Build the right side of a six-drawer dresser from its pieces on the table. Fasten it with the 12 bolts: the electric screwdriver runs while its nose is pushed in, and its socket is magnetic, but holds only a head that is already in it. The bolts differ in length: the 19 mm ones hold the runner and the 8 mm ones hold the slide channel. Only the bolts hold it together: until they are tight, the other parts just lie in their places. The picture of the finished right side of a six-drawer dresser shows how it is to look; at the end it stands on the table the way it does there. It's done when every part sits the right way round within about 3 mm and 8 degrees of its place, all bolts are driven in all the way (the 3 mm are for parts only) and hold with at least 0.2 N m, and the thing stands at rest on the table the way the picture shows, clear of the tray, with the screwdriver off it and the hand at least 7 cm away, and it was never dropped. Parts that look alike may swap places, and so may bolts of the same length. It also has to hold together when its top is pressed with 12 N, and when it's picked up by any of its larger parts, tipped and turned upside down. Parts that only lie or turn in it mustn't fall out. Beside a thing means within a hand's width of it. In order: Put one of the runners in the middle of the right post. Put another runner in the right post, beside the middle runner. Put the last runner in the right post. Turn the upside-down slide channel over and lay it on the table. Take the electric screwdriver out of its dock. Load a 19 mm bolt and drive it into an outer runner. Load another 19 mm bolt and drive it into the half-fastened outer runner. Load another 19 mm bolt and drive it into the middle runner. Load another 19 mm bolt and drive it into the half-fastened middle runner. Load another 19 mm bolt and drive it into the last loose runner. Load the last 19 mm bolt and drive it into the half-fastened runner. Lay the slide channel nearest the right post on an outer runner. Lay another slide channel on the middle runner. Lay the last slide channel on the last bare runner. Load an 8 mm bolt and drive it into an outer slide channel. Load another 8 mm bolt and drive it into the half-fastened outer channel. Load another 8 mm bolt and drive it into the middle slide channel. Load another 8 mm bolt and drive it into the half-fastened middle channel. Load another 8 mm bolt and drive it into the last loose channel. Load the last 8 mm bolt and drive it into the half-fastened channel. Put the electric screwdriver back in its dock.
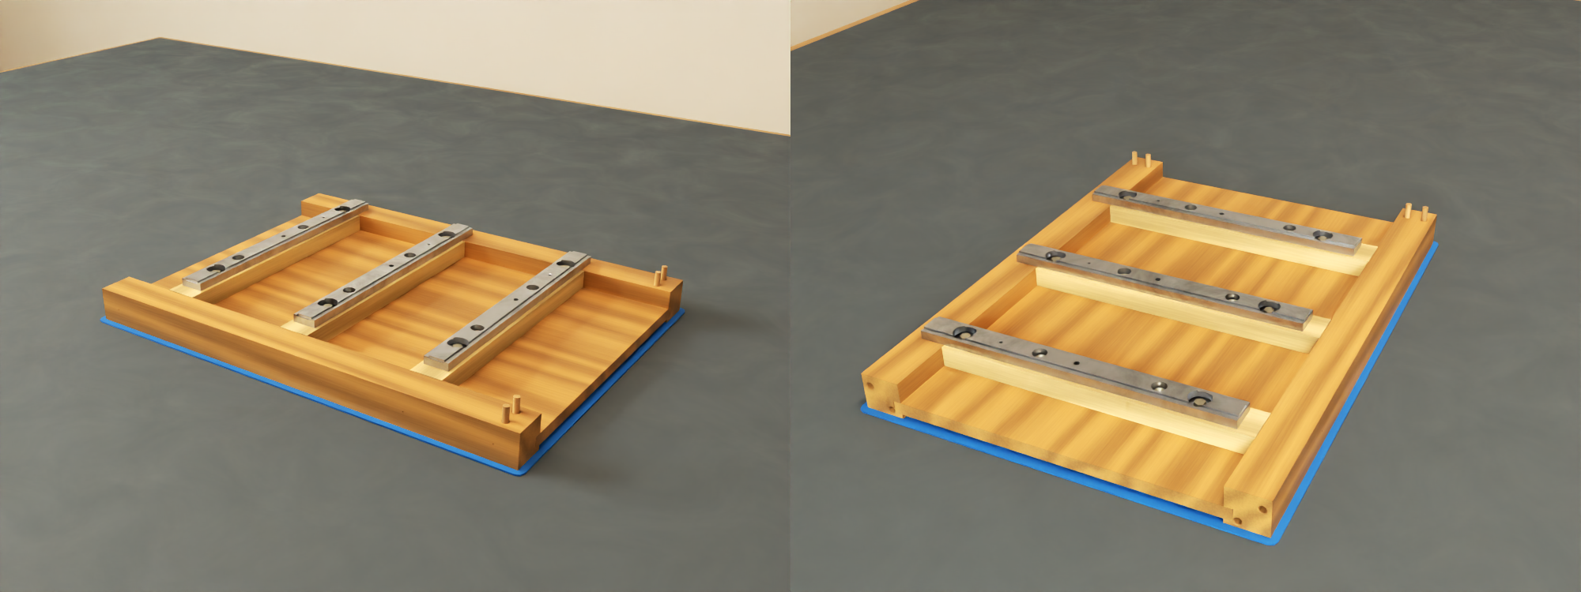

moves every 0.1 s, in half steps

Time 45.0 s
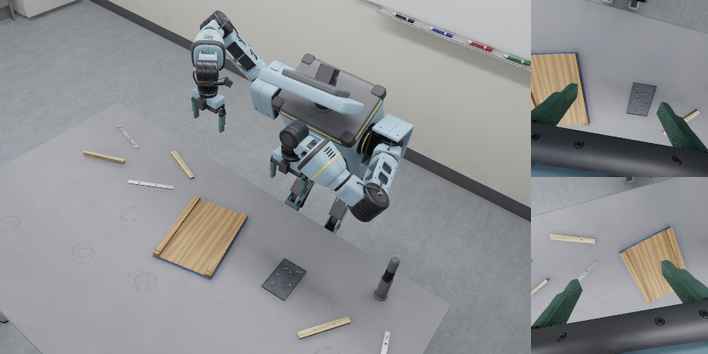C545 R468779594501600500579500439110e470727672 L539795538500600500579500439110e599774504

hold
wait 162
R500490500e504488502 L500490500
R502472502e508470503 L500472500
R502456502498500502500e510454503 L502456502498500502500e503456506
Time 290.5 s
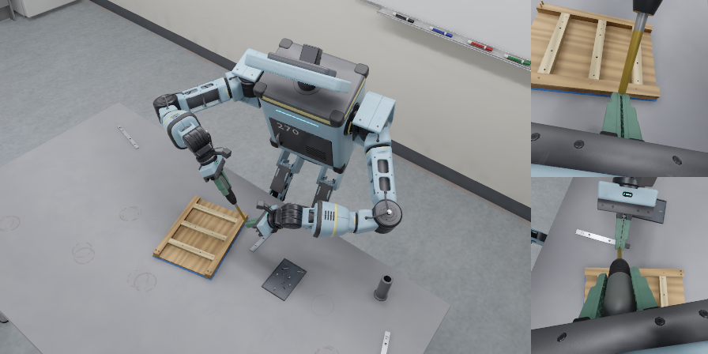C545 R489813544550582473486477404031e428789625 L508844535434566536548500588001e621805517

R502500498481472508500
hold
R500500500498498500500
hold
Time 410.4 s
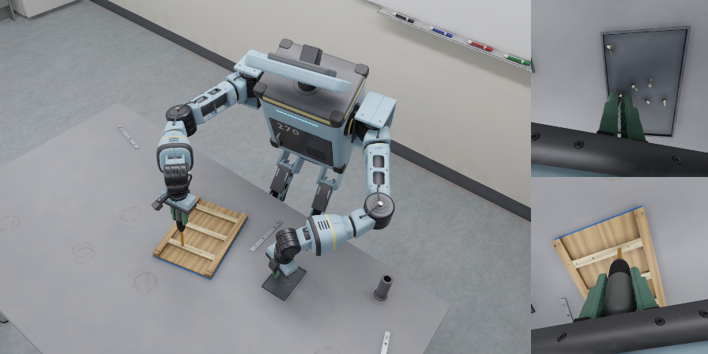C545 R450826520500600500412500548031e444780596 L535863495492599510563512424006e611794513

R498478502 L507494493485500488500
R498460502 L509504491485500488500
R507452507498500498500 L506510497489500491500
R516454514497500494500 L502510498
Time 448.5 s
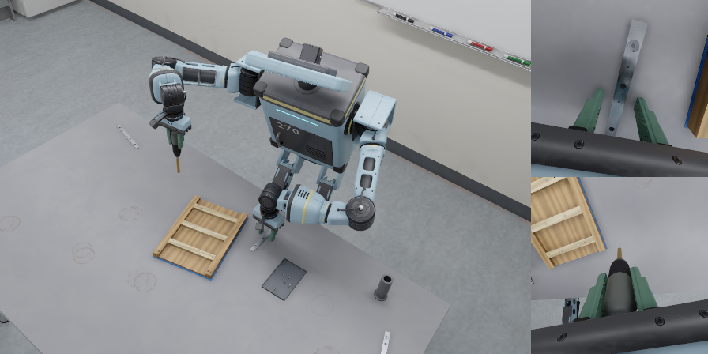C545 R440797584500600500412500547031e421766655 L526866540500600500421500561036e600803518

L500500500500500500464
hold
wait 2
L500498500
L500490500
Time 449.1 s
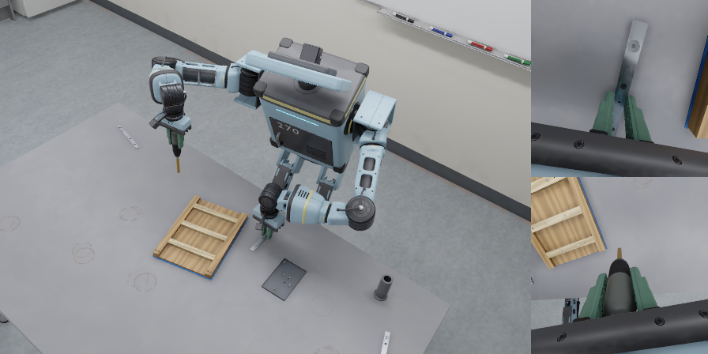C545 R440797584500600500412500547031e421766655 L526866540500600500421500561016e600803518

L500478500
L502464500
L502452502e498474486
Re500498500 L500444502
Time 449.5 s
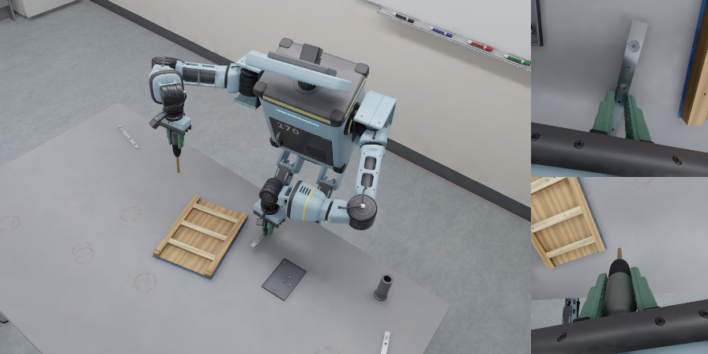C545 R440797584500600500412500547031e421766655 L527858540500600500420500561016e600800516

L500446500
L498456498
L500476502
L500486502
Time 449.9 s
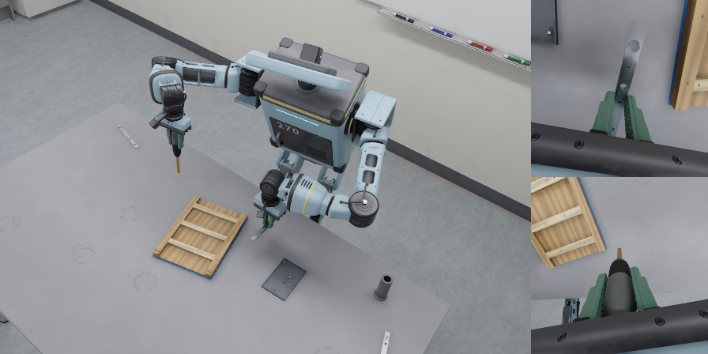C545 R440798584500600500412500547031e421766655 L527849540500600500421500561016e599794515

L500496500
hold
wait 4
B500498499
B500494498
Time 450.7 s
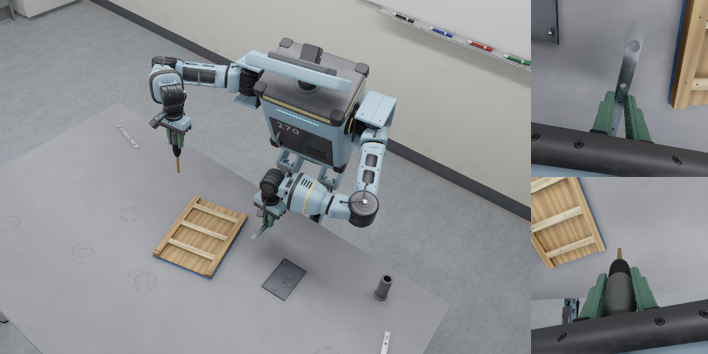C545 R440797585500600500412500548031e421766656 L526849540500600500421500561016e599794515

B501489497
B501485496
B501481495
B501478495
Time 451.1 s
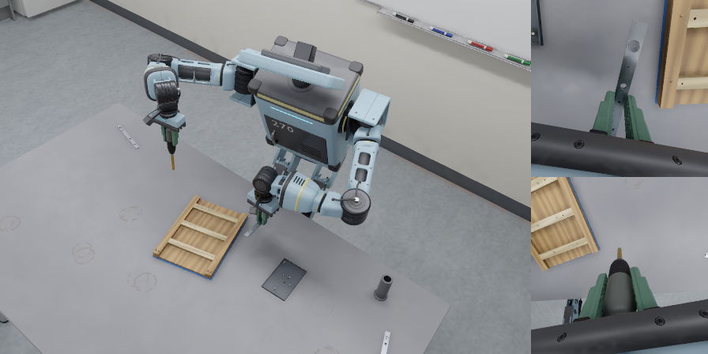C545 R433797589500600500413500549031e415766660 L519849544500600500421500562016e592794517

B502475494
B502472492
B502469491
B502467491
